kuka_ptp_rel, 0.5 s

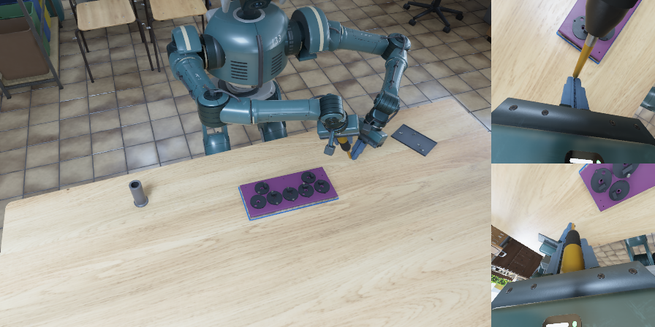R joints 96 -1 -89 70 -65 70 -86, 436 174 225, -17 47 -87, -45 -82 -35, 30. L joints 49 74 -57 117 90 -67 148, 405 263 90, 14 -39 -91, -94 -35 0, 2. Torso joints 338. Base. Camera 1074 -352 1031, -61 20 -77, 31 95 1

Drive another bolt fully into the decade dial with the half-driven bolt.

R: PTP_REL {A1 -1.60, A2 -0.43, A3 2.47, A4 -0.93, A5 -1.99, A6 2.13, A7 -20.72}
R: GRIP(0.0)
L: PTP_REL {A1 0.21, A2 -0.50, A3 0.02, A4 -0.23, A5 -0.20, A6 -0.30, A7 0.25}
L: GRIP(0.0)
